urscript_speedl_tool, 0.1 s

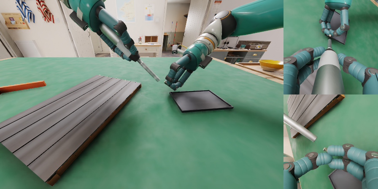R 81 137 263, -66 66 -36, 40 71 58, 0, tips 0 -6 128, 12 3 130, -12 3 130. L -29 39 267, 72 70 -5, 31 -38 -87, 19, tips 0 18 145, 12 -17 146, -12 -18 146. Base. Camera 176, 0 54 84, 100 0 0

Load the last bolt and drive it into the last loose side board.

speedl(in_tool([0.000, 0.000, 0.000, 0.00, 0.00, 0.00]), a=5) # right
rq_move(255) # right
set_thumb([0.000, 0.000, 0.000]) # right
set_index([0.000, 0.000, 0.000]) # right
set_middle([0.000, 0.000, 0.000]) # right
speedl(in_tool([0.003, 0.001, -0.002, 0.03, -0.06, -0.13]), a=5) # left
rq_move(247) # left
set_thumb([0.000, 0.000, 0.000]) # left
set_index([0.000, 0.000, 0.000]) # left
set_middle([0.000, 0.000, 0.000]) # left
set_base([0.000, 0.000, 0.00])
